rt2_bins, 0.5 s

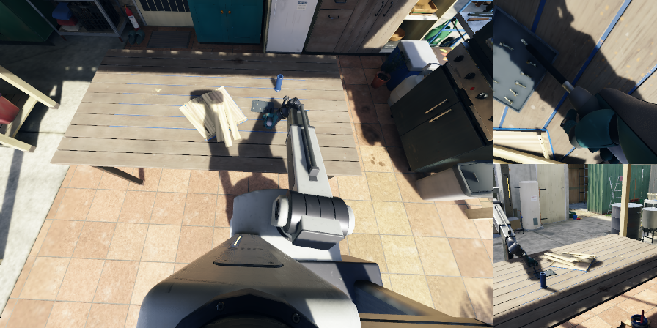R 630 111 45, 13 97 -21, -15 -19 -97, 0, tips 36 65 102, 19 32 74, 5 28 74, -9 26 69, -20 27 70. Base. Camera 10 173 884, 36 1 -93, 3 -100 0

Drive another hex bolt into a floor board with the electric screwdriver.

0 128 129 125 128 128 128 255 128 128 128 128 128 128 128 128 128 128 128 128 128 128 128 128 128 128
